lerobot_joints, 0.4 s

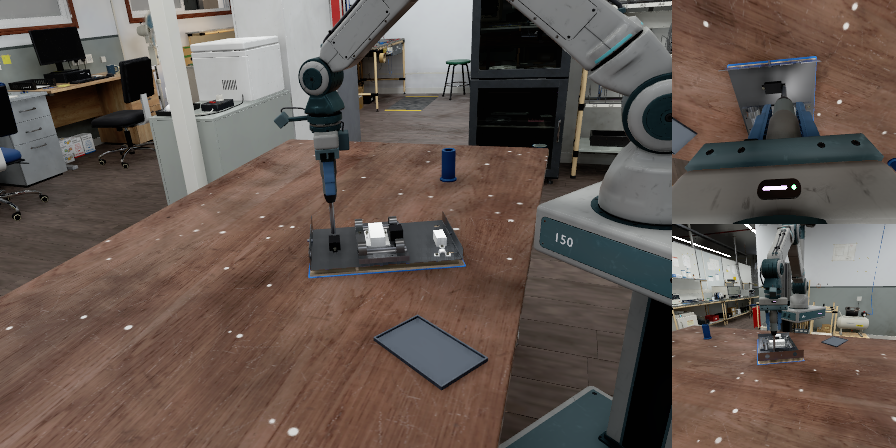R joints 58 42 1 89 -1 49 -26, 369 -483 146, 0 0 -100, -51 -86 0, 34. Torso joints 525. Base. Camera 864 394 497, -45 -80 -40, -85 52 -7
{"j1.pos": 58.0, "j2.pos": 42.2, "j3.pos": 0.9, "j4.pos": 88.9, "j5.pos": -0.8, "j6.pos": 48.8, "j7.pos": -26.0, "grip.pos": 31, "t1.pos": 525.1, "forward.pos": 0.0, "left.pos": 0.0, "turn_left.pos": 0.0}

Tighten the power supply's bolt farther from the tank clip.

{"j1.pos": 55.5, "j2.pos": 38.9, "j3.pos": 2.6, "j4.pos": 92.4, "j5.pos": -2.2, "j6.pos": 48.6, "j7.pos": -21.3, "grip.pos": 0, "t1.pos": 524.7, "forward.pos": 0.0, "left.pos": 0.0, "turn_left.pos": 0.0}
